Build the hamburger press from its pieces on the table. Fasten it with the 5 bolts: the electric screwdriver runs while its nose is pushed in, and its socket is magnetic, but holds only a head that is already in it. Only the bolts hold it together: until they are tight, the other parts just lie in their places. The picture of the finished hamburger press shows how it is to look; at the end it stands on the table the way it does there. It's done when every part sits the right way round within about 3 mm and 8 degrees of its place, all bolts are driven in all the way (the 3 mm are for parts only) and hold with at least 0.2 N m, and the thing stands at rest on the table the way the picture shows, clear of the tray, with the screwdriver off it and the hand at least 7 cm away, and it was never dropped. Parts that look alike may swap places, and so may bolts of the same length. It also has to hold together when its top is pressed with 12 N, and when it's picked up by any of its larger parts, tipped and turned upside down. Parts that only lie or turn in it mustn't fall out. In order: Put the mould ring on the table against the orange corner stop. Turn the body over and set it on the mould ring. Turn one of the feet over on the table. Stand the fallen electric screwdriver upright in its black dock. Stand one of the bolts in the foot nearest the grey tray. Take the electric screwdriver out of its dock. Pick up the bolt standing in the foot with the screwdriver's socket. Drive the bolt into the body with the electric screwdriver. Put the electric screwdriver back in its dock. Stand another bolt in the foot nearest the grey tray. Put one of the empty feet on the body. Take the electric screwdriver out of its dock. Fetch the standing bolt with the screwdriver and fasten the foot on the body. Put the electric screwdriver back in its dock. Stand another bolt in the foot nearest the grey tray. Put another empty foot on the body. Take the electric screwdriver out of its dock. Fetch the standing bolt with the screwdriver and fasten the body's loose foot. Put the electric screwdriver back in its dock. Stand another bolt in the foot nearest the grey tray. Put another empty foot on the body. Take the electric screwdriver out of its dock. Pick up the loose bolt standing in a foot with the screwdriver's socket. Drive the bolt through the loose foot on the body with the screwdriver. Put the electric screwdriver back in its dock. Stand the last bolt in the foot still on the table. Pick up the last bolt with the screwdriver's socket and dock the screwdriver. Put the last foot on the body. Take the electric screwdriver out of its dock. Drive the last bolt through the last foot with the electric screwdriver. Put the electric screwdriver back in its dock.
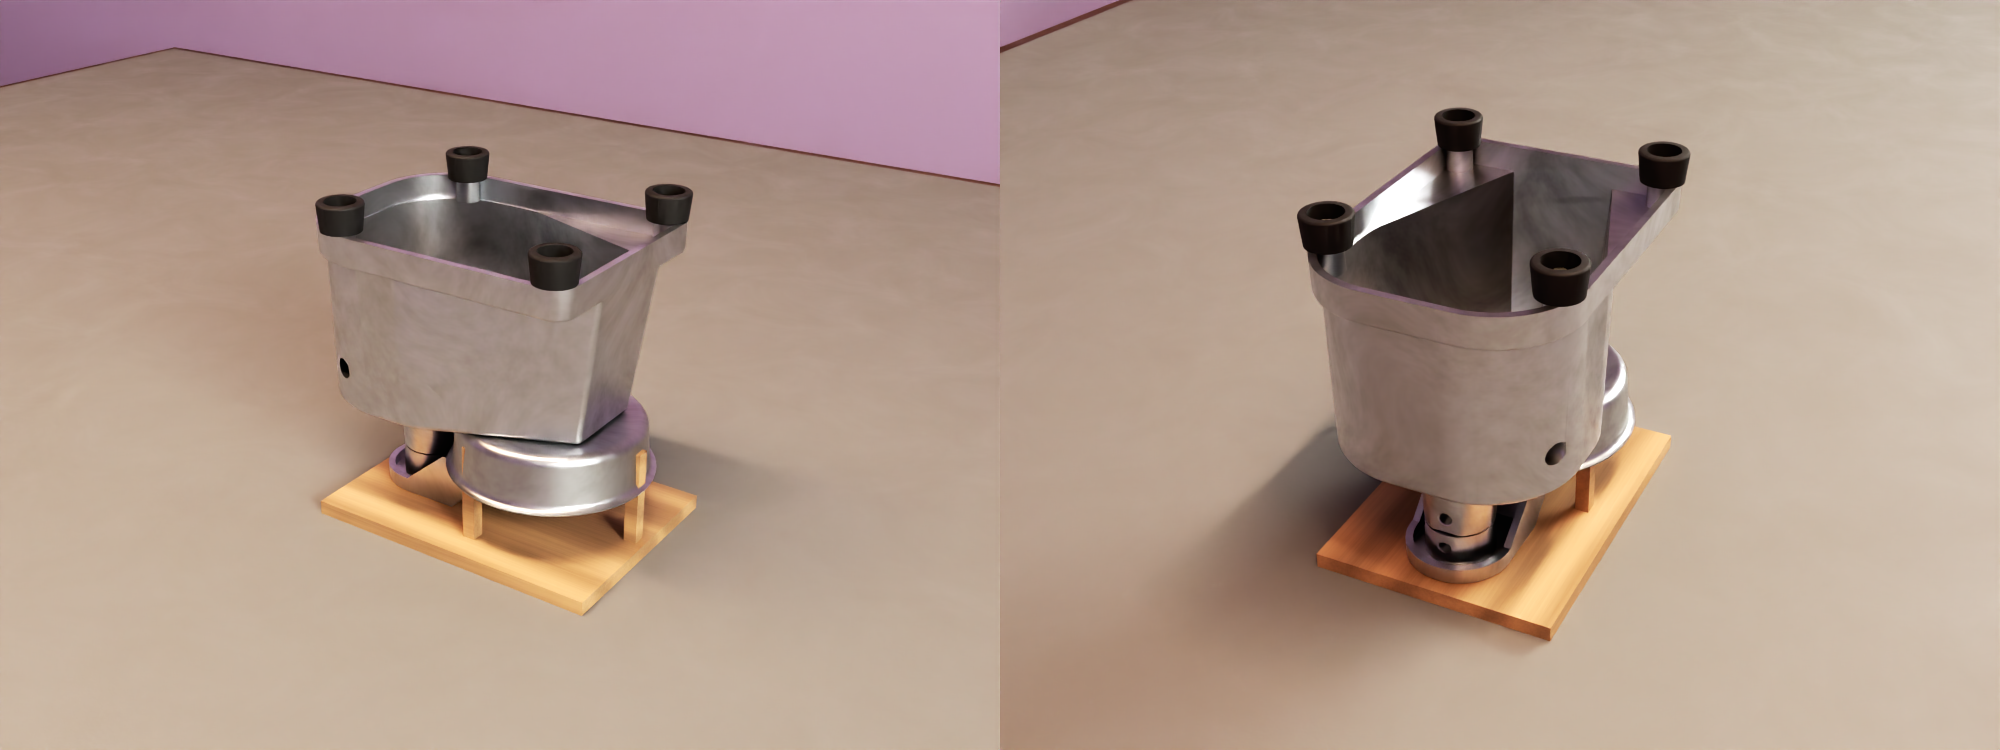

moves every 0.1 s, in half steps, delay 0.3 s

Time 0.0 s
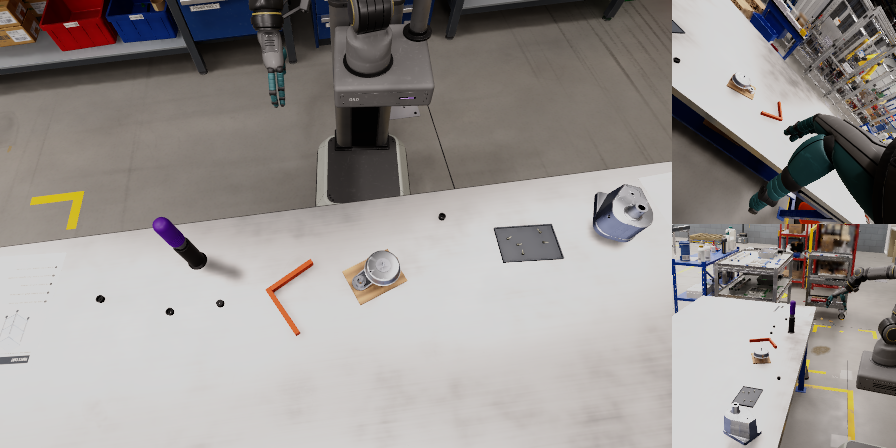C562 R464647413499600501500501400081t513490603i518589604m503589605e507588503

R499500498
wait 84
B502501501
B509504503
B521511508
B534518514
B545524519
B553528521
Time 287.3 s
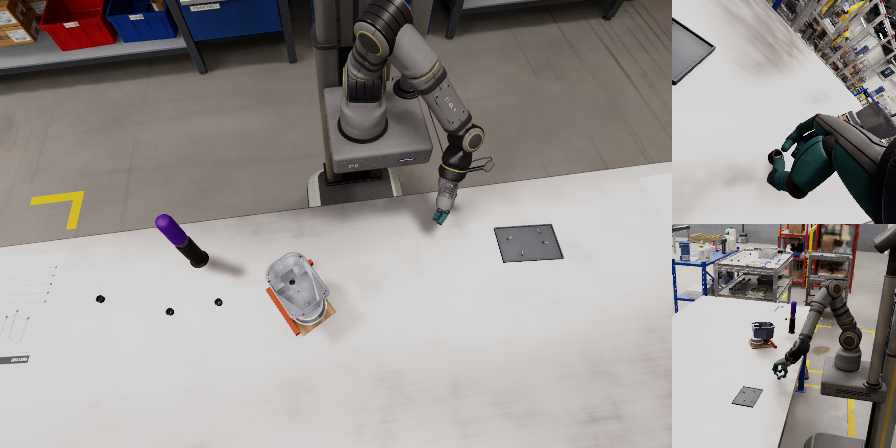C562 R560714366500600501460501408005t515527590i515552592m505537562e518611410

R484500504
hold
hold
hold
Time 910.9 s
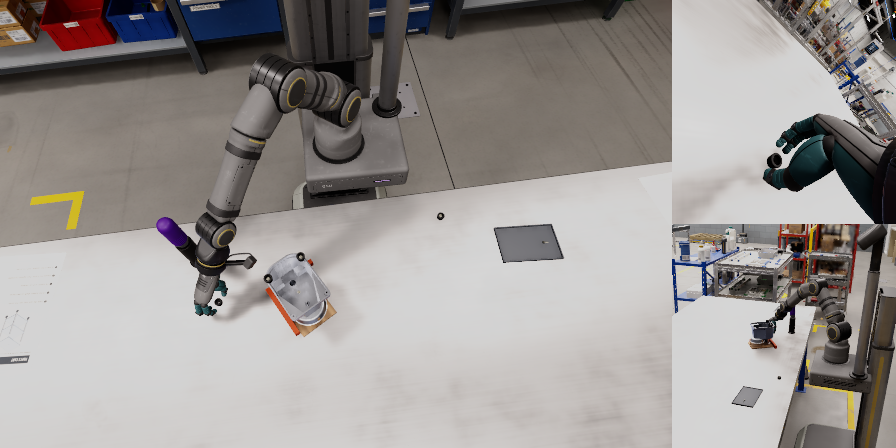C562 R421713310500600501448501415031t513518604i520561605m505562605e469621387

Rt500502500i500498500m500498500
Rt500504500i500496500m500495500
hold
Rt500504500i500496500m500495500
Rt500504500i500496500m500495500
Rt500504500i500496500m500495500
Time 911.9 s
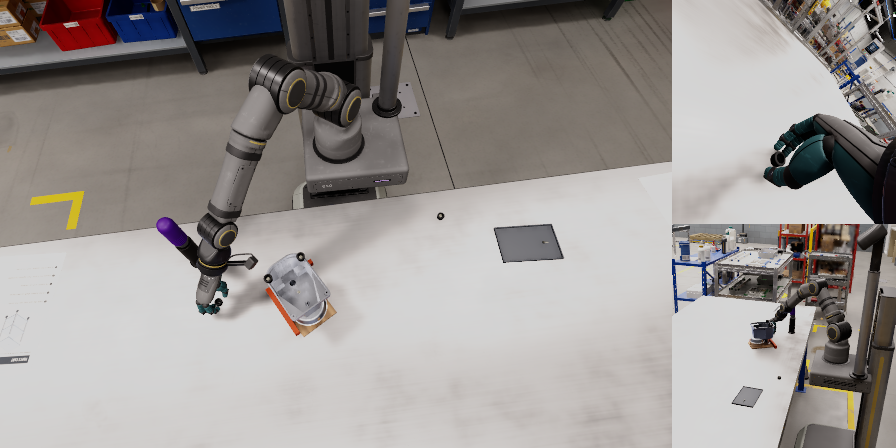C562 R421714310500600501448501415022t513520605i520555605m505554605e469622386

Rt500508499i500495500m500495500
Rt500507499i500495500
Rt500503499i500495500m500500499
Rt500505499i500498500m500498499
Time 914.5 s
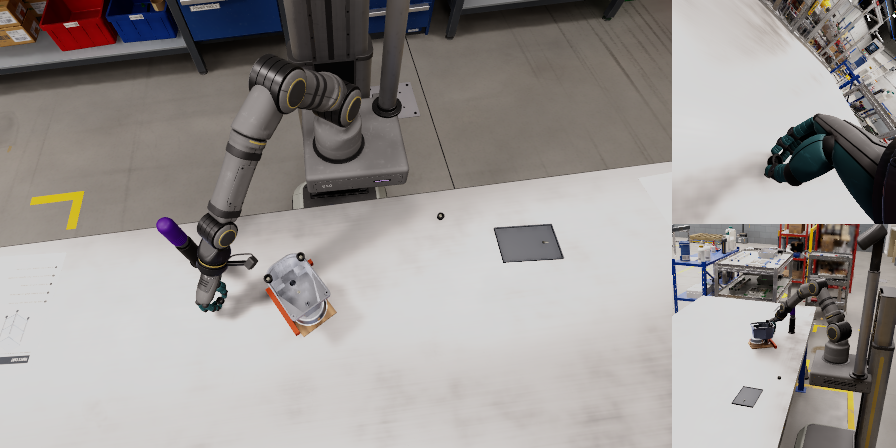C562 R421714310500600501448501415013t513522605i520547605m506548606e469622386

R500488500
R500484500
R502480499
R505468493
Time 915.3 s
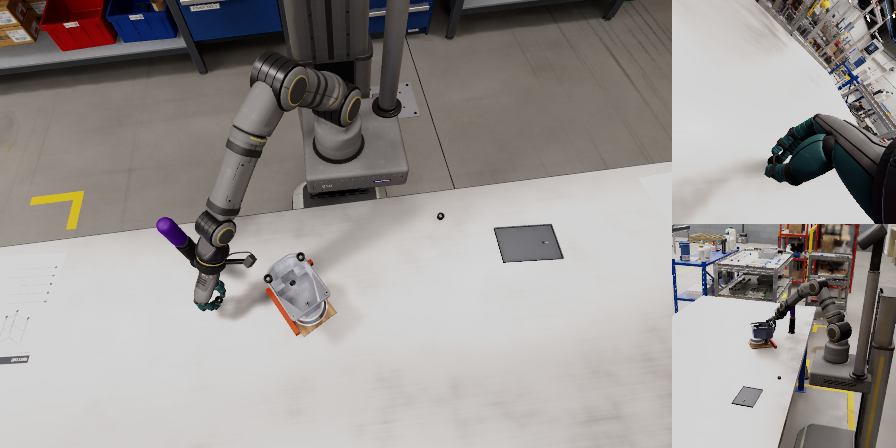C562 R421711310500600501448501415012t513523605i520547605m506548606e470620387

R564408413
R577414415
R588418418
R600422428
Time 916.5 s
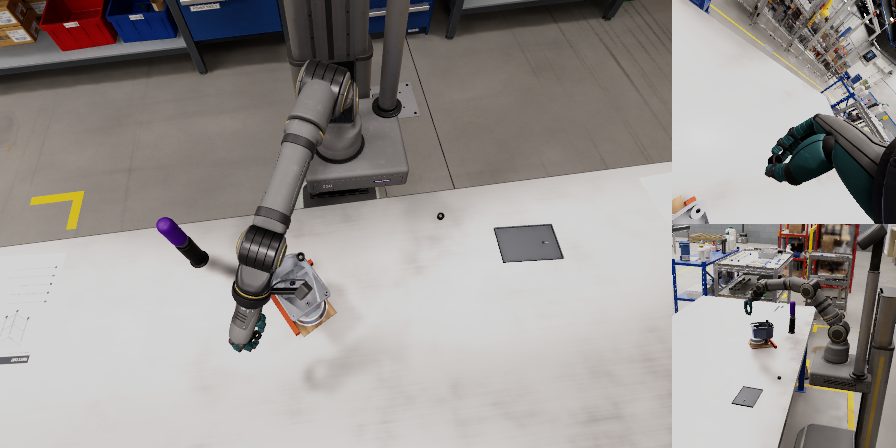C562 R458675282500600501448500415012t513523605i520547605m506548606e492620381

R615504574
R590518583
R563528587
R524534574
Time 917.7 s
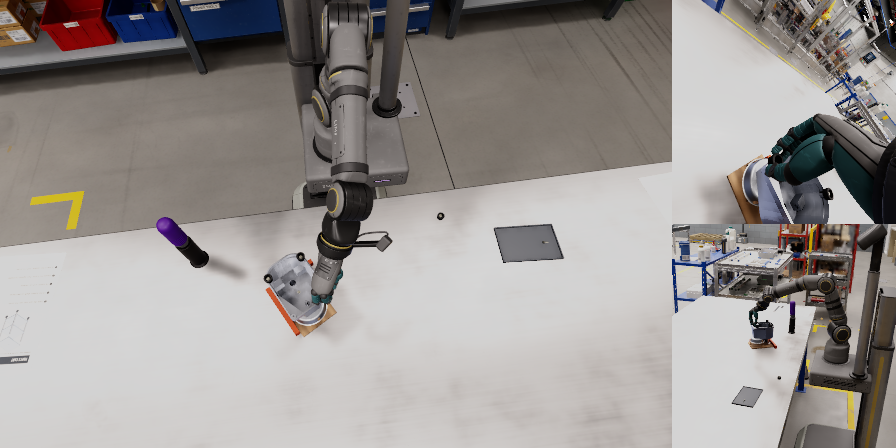C562 R489678304500600500448500415012t513523605i520547605m506548606e501608403

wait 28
R496502502
R496504505t500505499
R492508507
R493510508
R492512507
R496514505
R496514502
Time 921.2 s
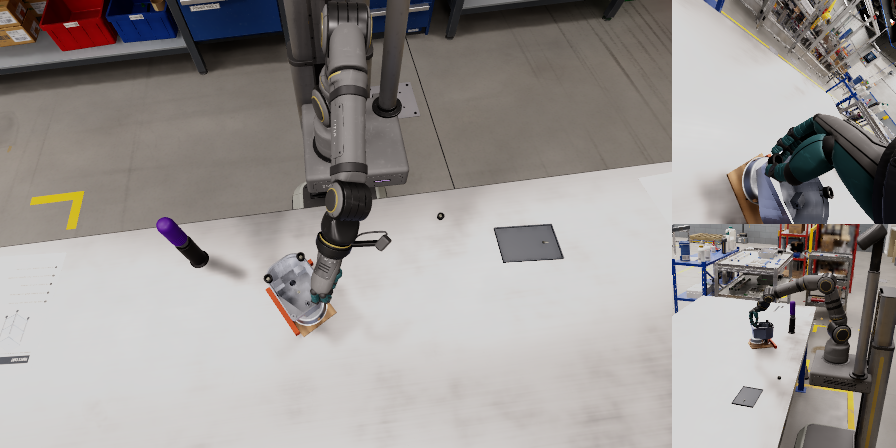C562 R489679305500600501448500415012t513523605i520547605m506548606e501608403

R497512499
R499508498
hold
hold
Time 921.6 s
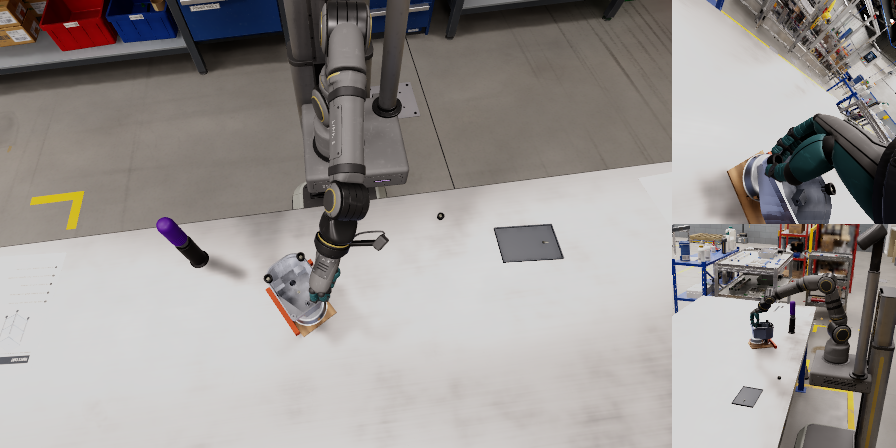C562 R488681306500600501448500415012t513523605i520547605m506548606e501608403

hold
hold
hold
hold
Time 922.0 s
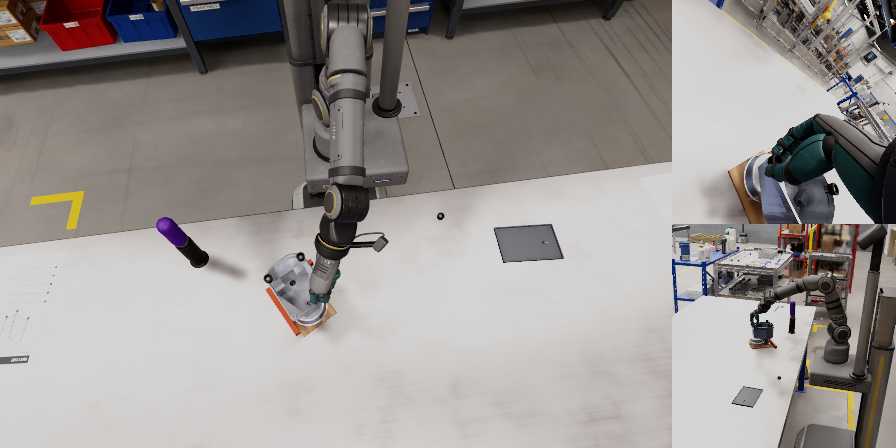C562 R488682305500600501448500415012t513523605i520547605m506548606e501608403

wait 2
Rt500502500i500499500m500498500
Rt500499500i500501500m500501500
Rt500499500
Rt500498500i500502500m500502500
Rt500498500i500503500m500503500
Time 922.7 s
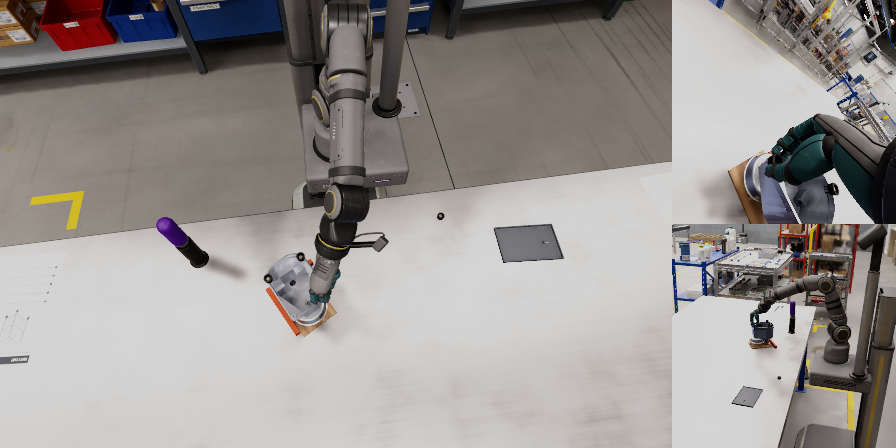C562 R488682305500600501448500415013t513523605i520548606m506548607e501608403

Rt500496500i500504500m500504500
Rt500493499i500511500m500511499
Rt500496499i500510500
Rt500499499
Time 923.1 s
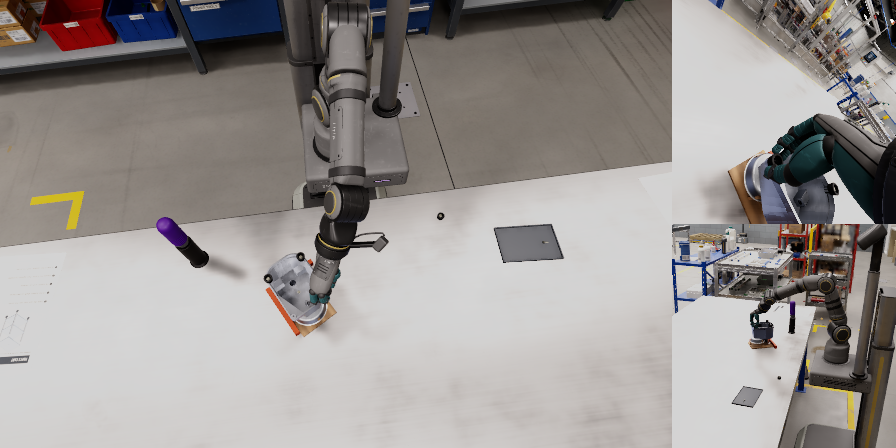C562 R488682305500600501448500415017t513521605i520550606m506551606e501608403

hold
Rt500502500
hold
R498494501
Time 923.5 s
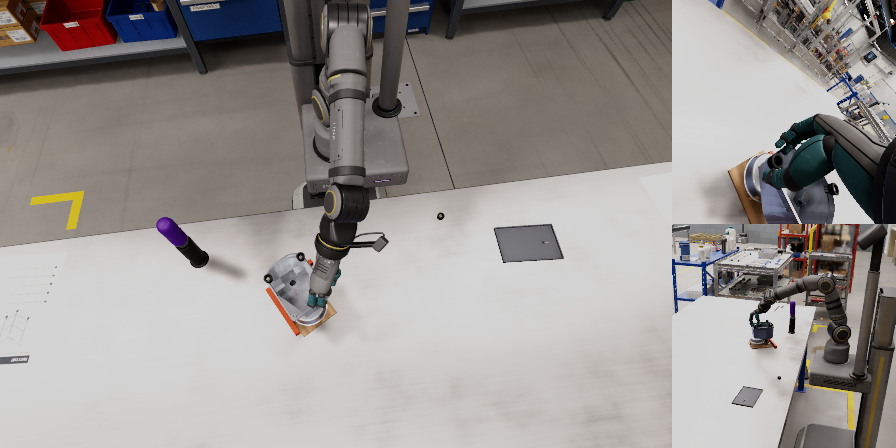C562 R488682305500600501448500415031t513517604i520560606m506561606e501608403

R498484501
R496472502
R495464503
R495464503
R495470503
R496480502
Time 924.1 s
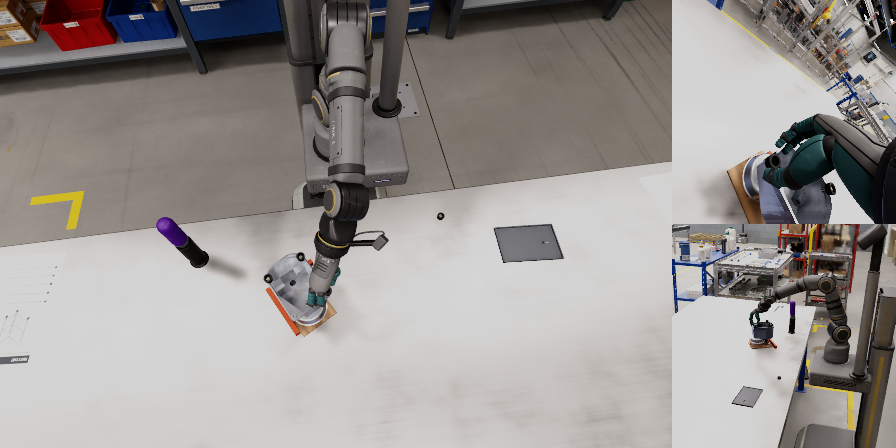C562 R488680306500600501448500415030t513518605i520560606m506561606e501607403

hold
R497494499
hold
hold
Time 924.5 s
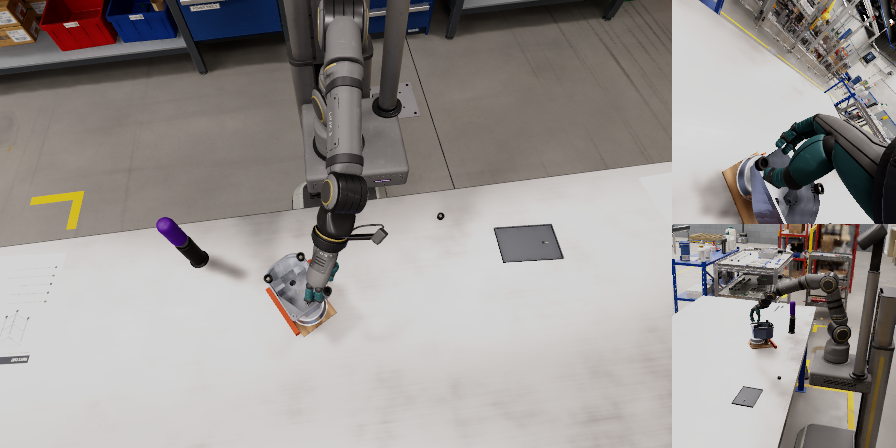C562 R487675306500600501448500415030t513518605i520560606m506561606e499607405

hold
hold
hold
hold
hold
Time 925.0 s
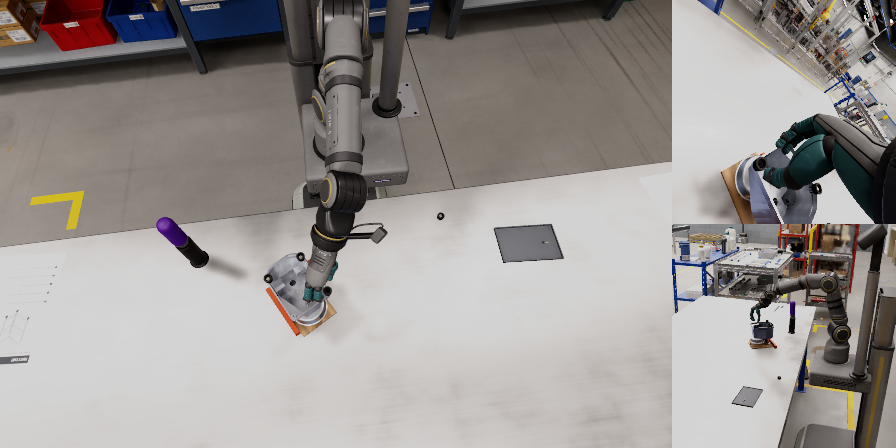C562 R487674306500600501448500415030t513518605i520560606m506561606e499607406

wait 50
Rt499497501i500504501m500501500
Rt499488501i500514501m499509501
Rt499479500i499520500m499519501
Rt500476498i498524498m498525500
Rt501481498m498521499
hold
Rt500496499
hold
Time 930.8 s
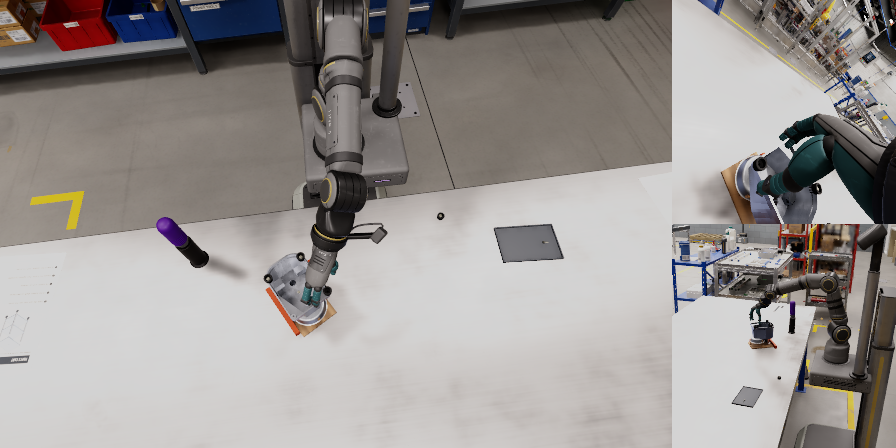C562 R487674306500600501448500415067t512500605i519580606m505578607e499607406

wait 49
R497496499
R492476498499500498500
R478452496497500495500t500503501i500496501m500496500
R447430495493500488500t500504502i500495501m500495500
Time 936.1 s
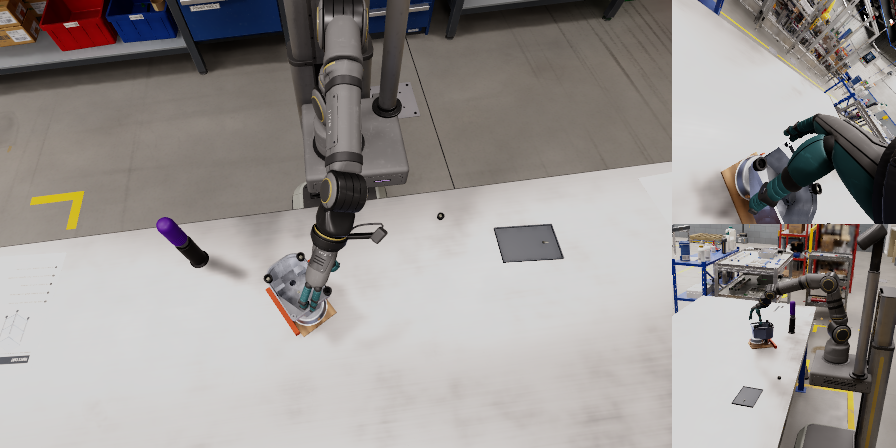C562 R487674306500600501448500415081t512490603i518588605m503590606e499607406

R416420496486502478500t500505501i500495500
R388424499481504469500t500505500i500500499m500496499
R374434502476504463500m500496499
R369452510474504460500t500502500i500503498m500497500
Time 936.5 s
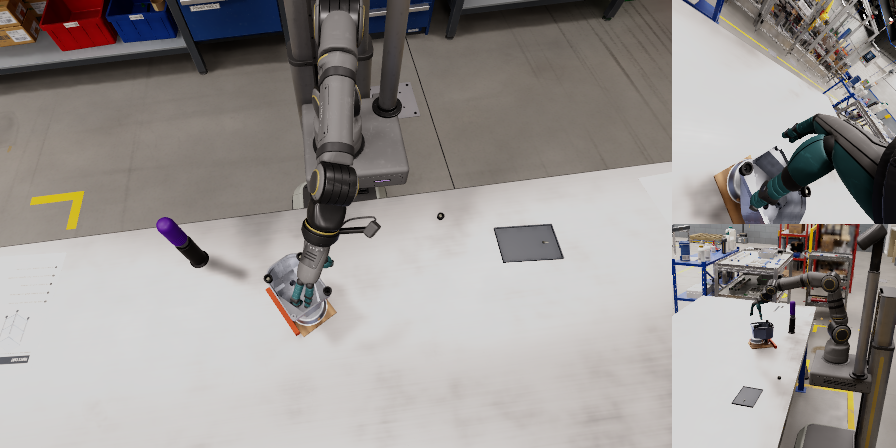C562 R483667306503600499448501415079t513493604i518582606m503586606e498606407

R368466517473504458500i500503498
R370478525472504456500i500503498
R373488530472504456500i500504498
R378494534470504457500i500504498
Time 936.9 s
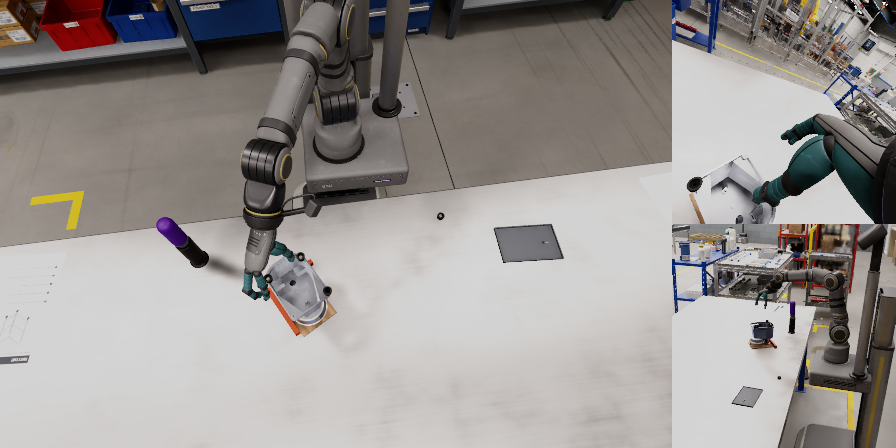C562 R464657306523596486446501416071t513497604i517579607m503582605e493605409

R380498538468504458500i500504498
R382504546468504458500
R382510550468504458500i501504498
R386516557468504458500i501504498
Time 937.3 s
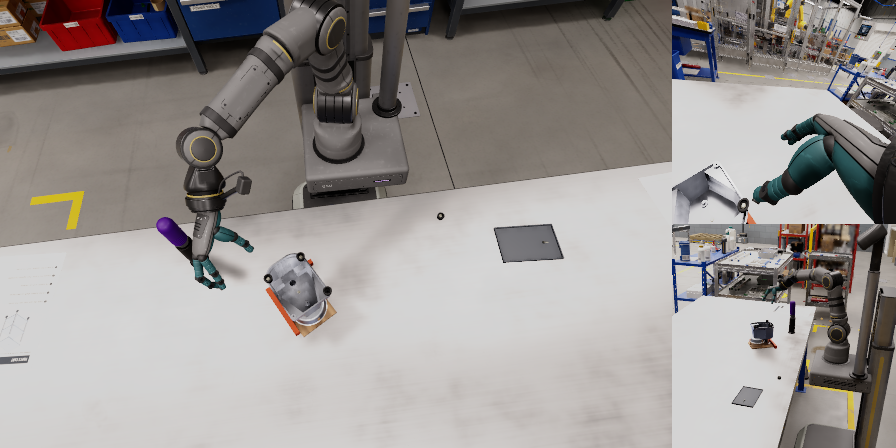C562 R445656311544585472444502417071t513497604i517579607m503582605e488606407

R387522561470506457500
R389530569470506457500i500504498
R391538575470506457500
R397550583469504460500i500503498
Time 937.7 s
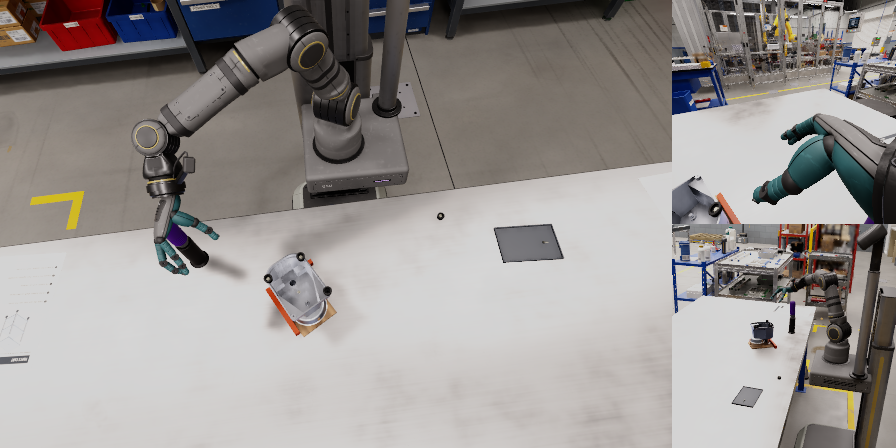C562 R427657319561567458443501418071t513497604i518580607m503582605e480610401

R405562585471504463500i500503498
R424574582477502469500i500503498
R444578569483502477500i500504498
R470574546490502485500i500504498
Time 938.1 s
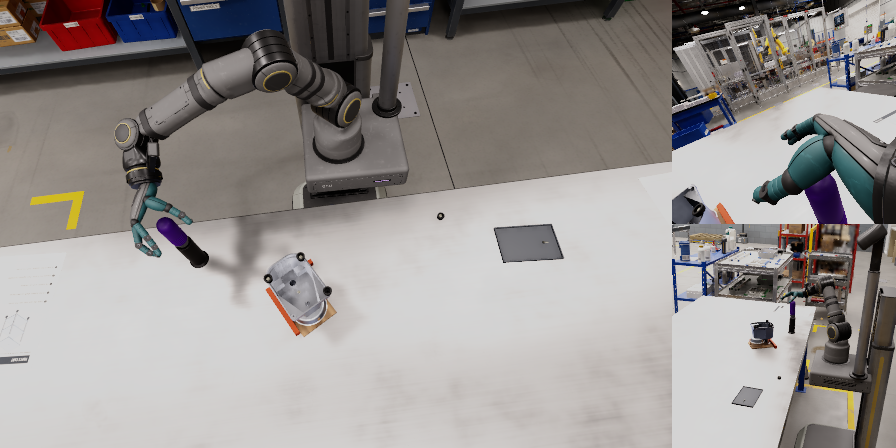C562 R411662330573544447441501419071t513497604i518580607m503582605e465617396

R492560523
R501540506
hold
hold
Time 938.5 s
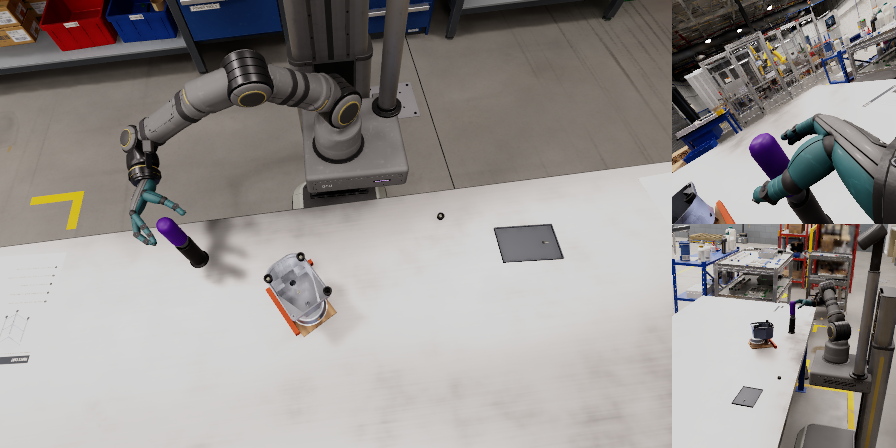C562 R402674341577529443440501420071t513497604i517580607m503582605e452627397

hold
R502500499
hold
hold
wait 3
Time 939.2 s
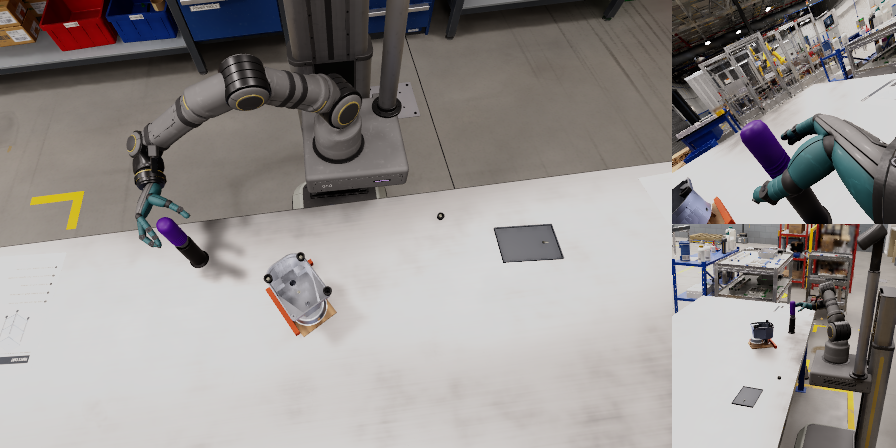C562 R402678341577528442440501420071t513497604i517580607m503582605e451629396

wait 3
R505502497
R511506492501500502500
R520512487502500504500
R529518482503500505500
R534522479503500505500
R536522478503500505500
R535516477
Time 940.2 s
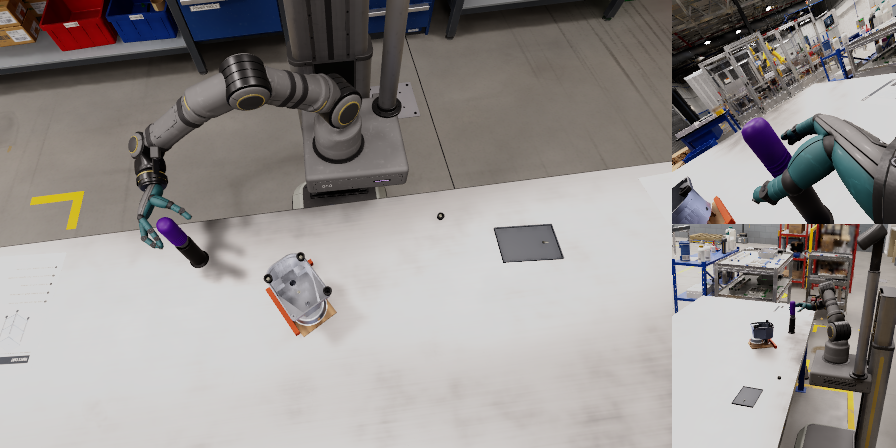C562 R403678340576529442440501420071t513497604i517580607m503582605e451629396

R533508477t500502500i500505499m500499500
R528502480t500505500i500501498m500495500
R524500482t500505500i500506498
R516498487t500504500m500495500
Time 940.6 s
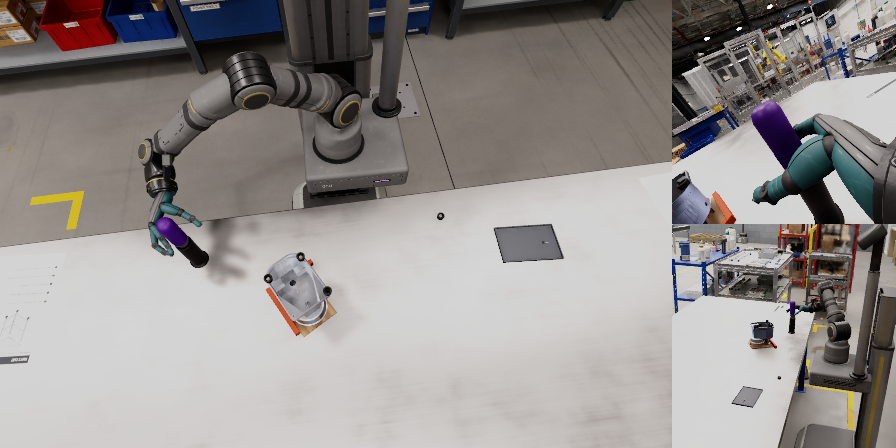C562 R409682337576532443440500420071t513497604i517580607m503582605e454627395

Rt500508501i500497501m500498500
R504500495t501522499i500484503m500494500
Rt502535494i500474502m500489499
Rt502531493i500478500
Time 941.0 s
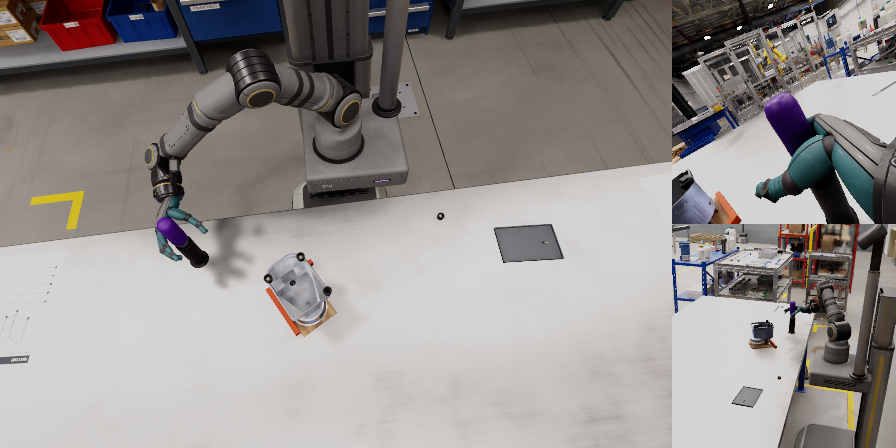C562 R413682335575532443440500420067t513502604i517585605m503577605e456625394

Rt499483500i501504497m500504500
Rt498476504i501511498m500505501
Rt498494503i500493498m500496500
Rt500504500i500502499m500495500
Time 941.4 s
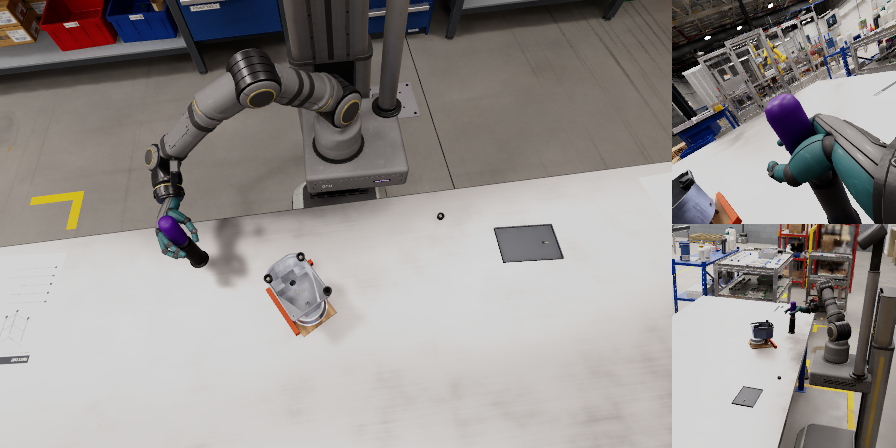C562 R413682334576532443440500420021t514532601i517564607m503567605e457625394

Rm500495500
Rt500506500m500495500
Rt500504500i500504500m500495500
Rm500495500
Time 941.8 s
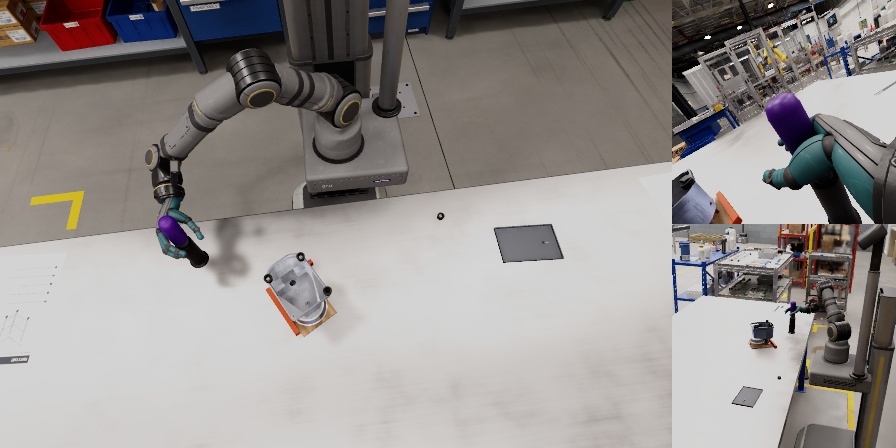C562 R413682334576532443440500420034t512519605i518564605m503567605e457625394

Rt500504500m500495500
Rm500495500
Rt500503500m500495500
Rt500504500m500495500
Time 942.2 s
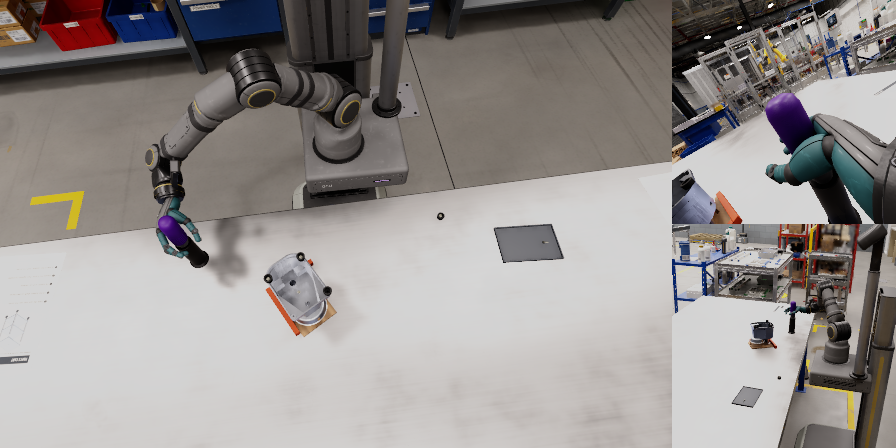C562 R413682334576532443440500420031t513524605i518573605m503562605e457625394

Rt500504500m500495500
Rt500504500m500495500
Rt500504500m500495500
Rt500504500m500495500
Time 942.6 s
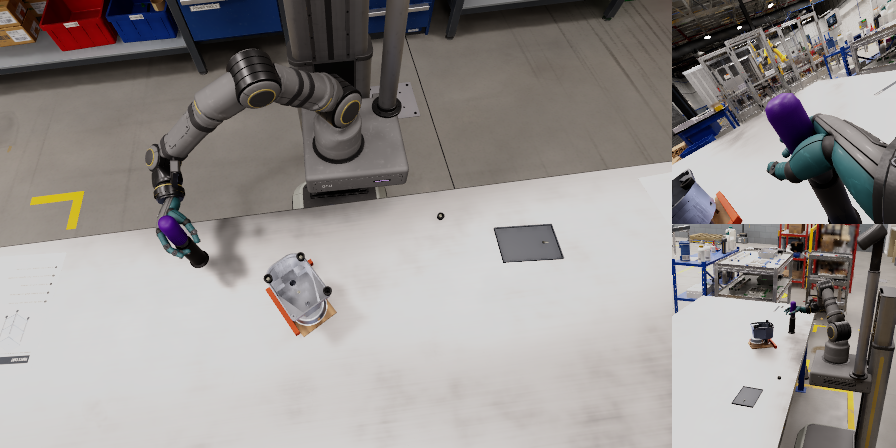C562 R413682334576532443440500420025t513527605i518573605m503556605e457625394

Rt500504500m500495500
Rt500505500m500495500
Rt500503500i500499500m500499500
Rt500504498i500496500m500499499
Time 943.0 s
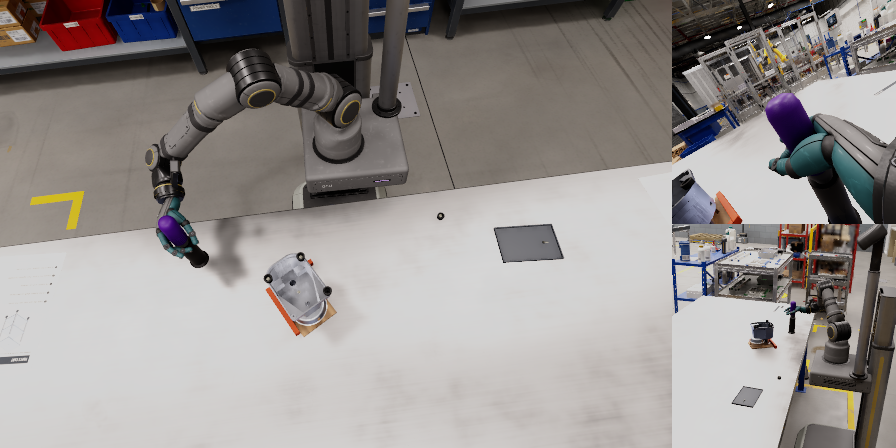C562 R413682334576532443440500420017t513532605i518573605m503550605e457625394

Rt500508496i500494500m500498498
Rt501510496i500493500m500497498
Rt500506498m500497499
Ri500496500m500496499
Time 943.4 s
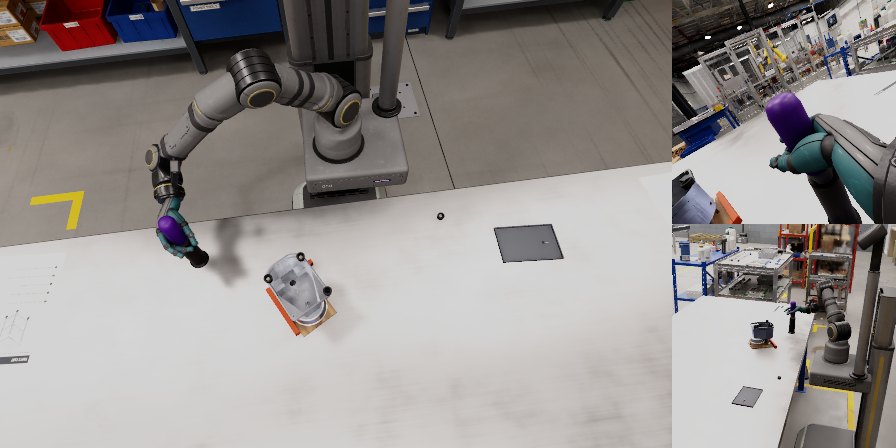C562 R413682334576532443440500420012t513535605i518572605m503548606e457625394

Rt500503499m500495499
Rt500504499
Rt500505499i500498500
hold
Rt500506498i500499500
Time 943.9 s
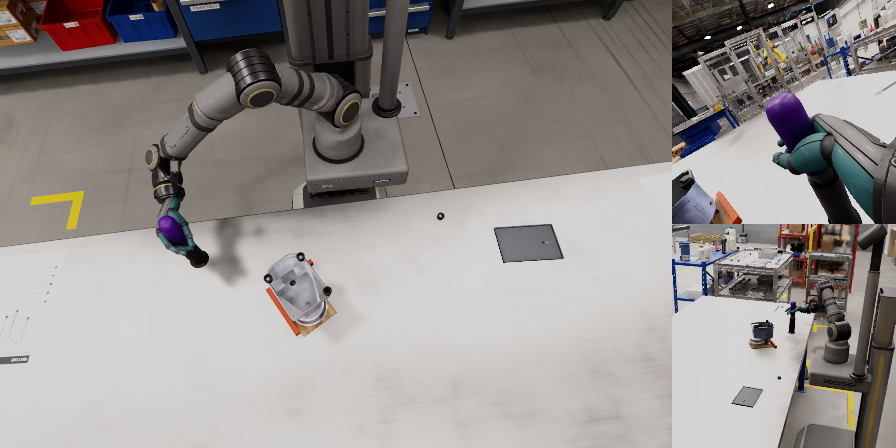C562 R413682334576532443440500420002t513540603i518564605m503545604e457625394

Rm501497499
hold
hold
Rt500505498
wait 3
Rm500496498
hold
hold
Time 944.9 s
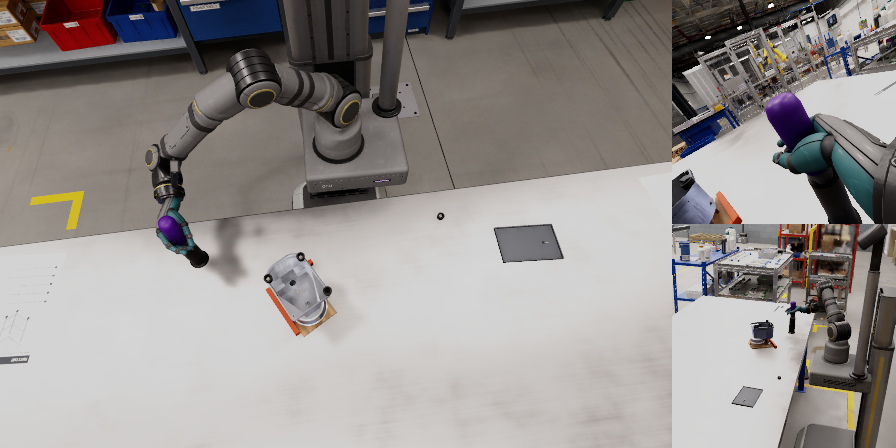C562 R413682334576532443440500420002t513540603i518563605m503545604e457625394

Rm500497499
hold
Rt500504499
hold
hold
Rt500505498
hold
hold
hold
Rt500504499
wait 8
R502496499i500499499
R502482499t500506498
R502460499
R502432499i500499500
R502408499
R502396499
R499392498
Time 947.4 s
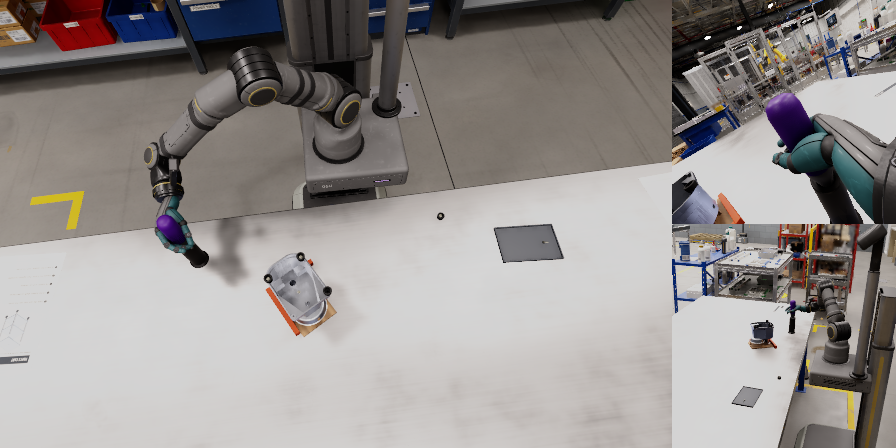C562 R413679334576532443440500420001t513540603i518563604m503545604e457624394

R500398500
R500408500
R502436499
R502462499
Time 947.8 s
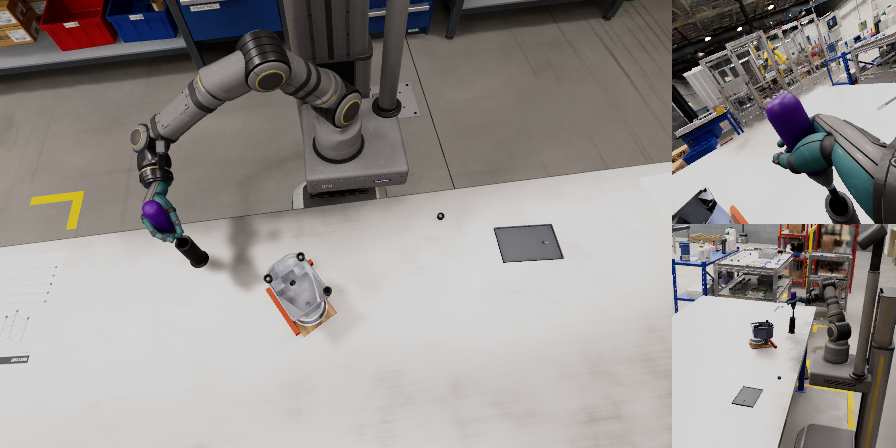C562 R413664334576532443440500420001t513540603i518562604m503545604e462619398

hold
hold
hold
hold
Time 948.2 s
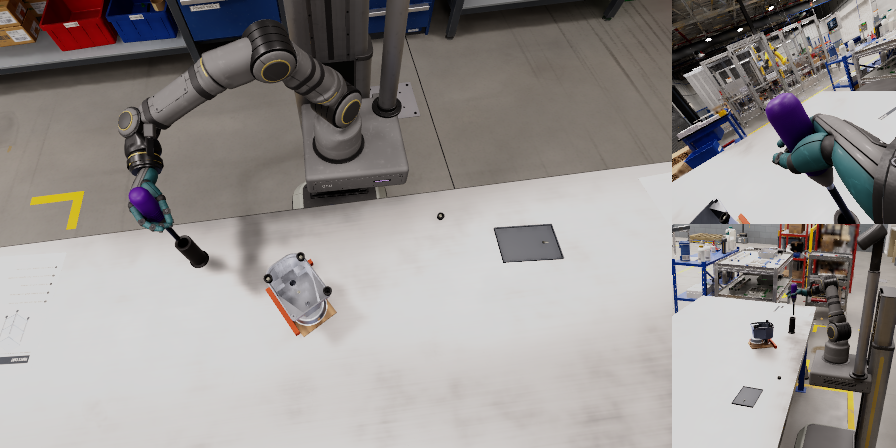C562 R413654334576532443440500420001t513540603i518562604m503545604e465615401

hold
R500494500
R500484500e502488495
R500468500e502472495
R501450497e502454495
R500436500501500502500e499438498
R502424499e499424498
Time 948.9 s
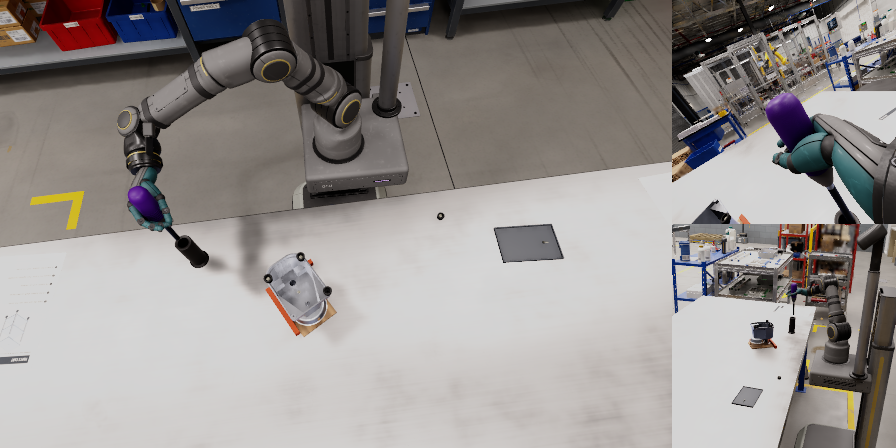C562 R413653334576532443440500420001t513540603i518562604m503545604e466615401

R500414500e499414498
R500408500e497404499
R500406500e496396497
R500406500e494390494
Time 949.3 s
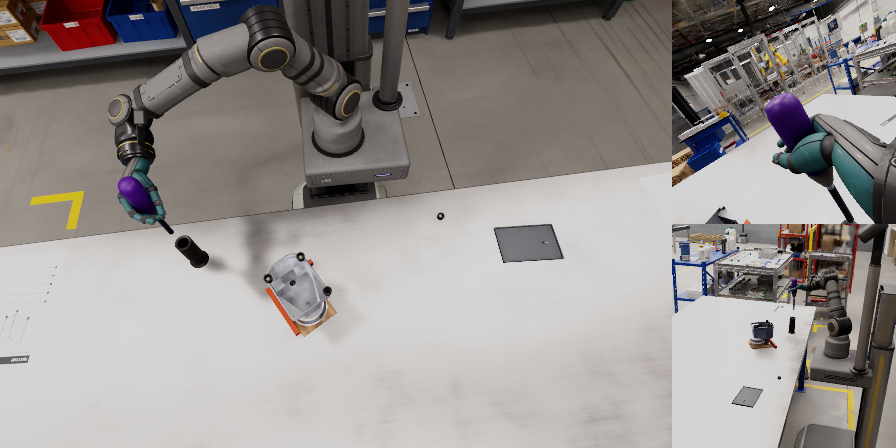C562 R413644334576532443440500420001t513540603i518562604m503545604e466607400

R500410500e493386490
R499418498e490386490
R501430497e489390488
R501444497e486400487
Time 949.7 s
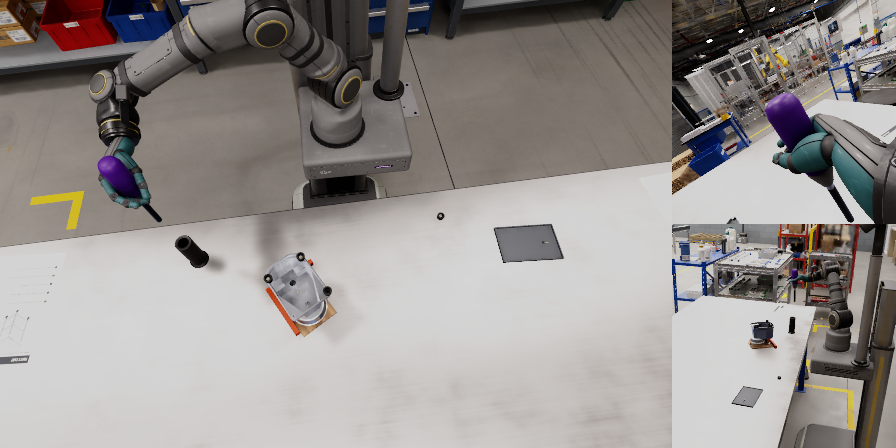C562 R413630334575532443439500420001t513540603i518562604m503545604e467596401

R500460500e487414484
Re487434484
Re488452486
hold
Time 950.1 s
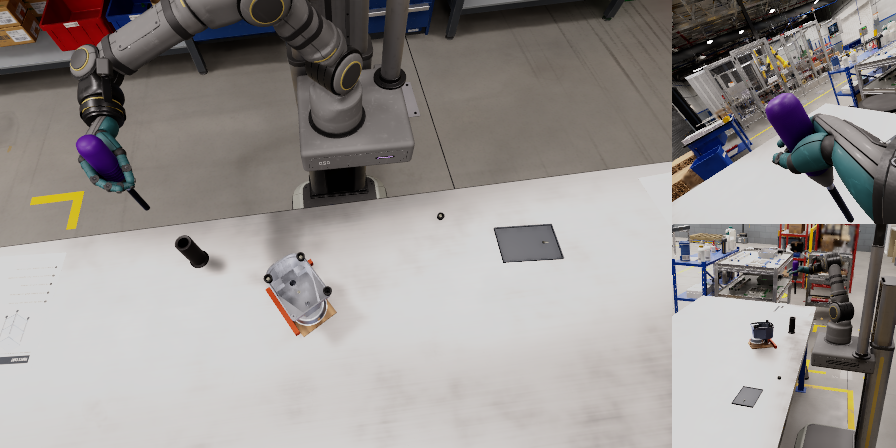C562 R413618334575532443439500420001t513540603i518562604m503545604e467586402

hold
hold
hold
hold
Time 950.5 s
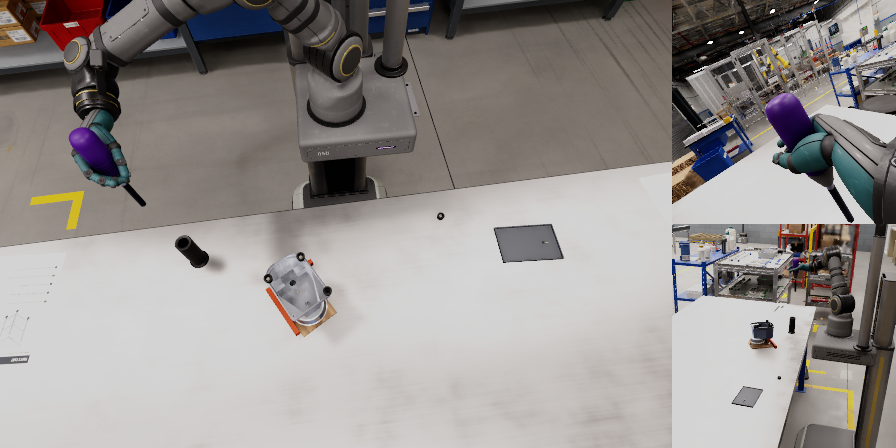C562 R413615334576532443440500420001t513540603i518562604m503545604e466578400

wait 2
B499503500
B496511500
B493521500
B490531500
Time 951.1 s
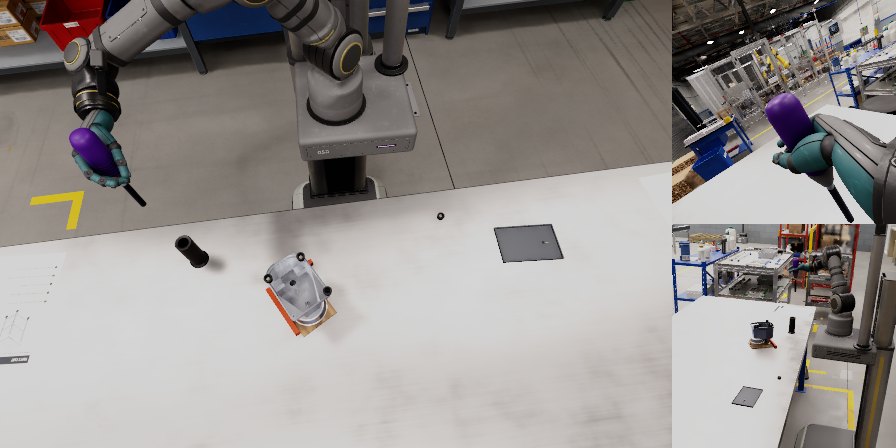C562 R413615334576532443440500420001t513540603i518562604m503545604e466577400

B487540500
B484548500
B481555500
B479561500
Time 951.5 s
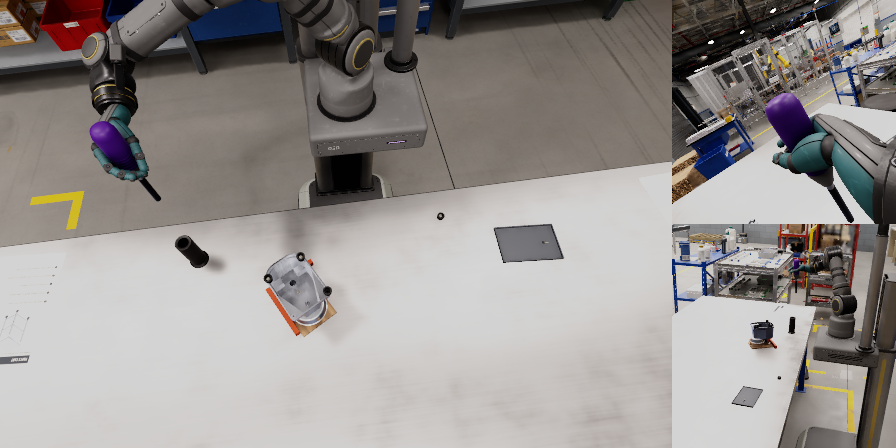C562 R422615337576532443440500420001t513540603i518562604m503545604e472577403

B477566500
B477569500
B476572500
B476572500
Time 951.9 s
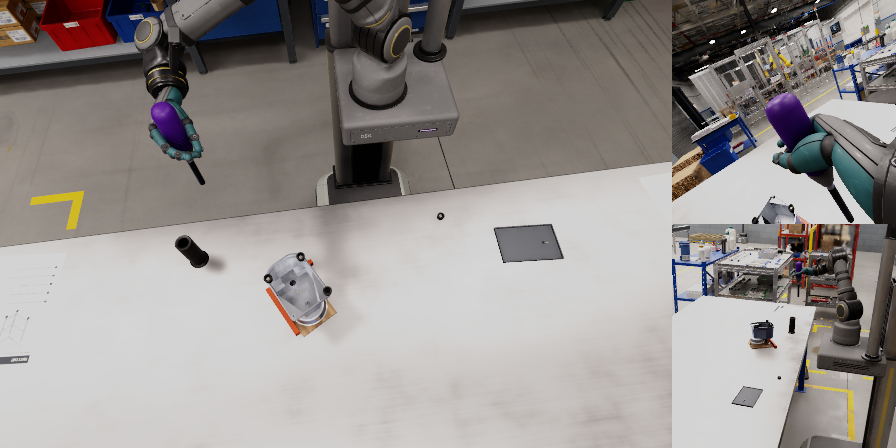C562 R443615347576532443440500420001t513540603i518562604m503545604e493577412

B476572500
B477569500
B478566500
B479560500
